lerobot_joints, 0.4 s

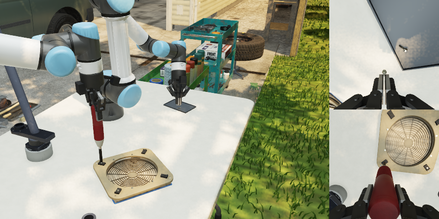R joints 47 -2 108 108 89 -11, 281 16 244, 2 3 -100, 85 -53 0, 35. L joints -66 -3 137 115 70 -110, 370 588 66, 18 -42 -89, 67 71 -20, 2. Camera 871 -792 732, -35 83 -44, 92 39 1
{"right_j1.pos": 46.9, "right_j2.pos": -2.1, "right_j3.pos": 107.9, "right_j4.pos": 107.6, "right_j5.pos": 89.5, "right_j6.pos": -10.8, "right_grip.pos": 41, "left_j1.pos": -66.1, "left_j2.pos": -3.0, "left_j3.pos": 137.3, "left_j4.pos": 115.2, "left_j5.pos": 70.5, "left_j6.pos": -110.2, "left_grip.pos": 2}

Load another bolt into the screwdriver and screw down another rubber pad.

{"right_j1.pos": 46.9, "right_j2.pos": -2.2, "right_j3.pos": 108.4, "right_j4.pos": 108.2, "right_j5.pos": 89.3, "right_j6.pos": -10.9, "right_grip.pos": 30, "left_j1.pos": -60.6, "left_j2.pos": -5.2, "left_j3.pos": 138.9, "left_j4.pos": 107.9, "left_j5.pos": 65.3, "left_j6.pos": -77.9, "left_grip.pos": 0}
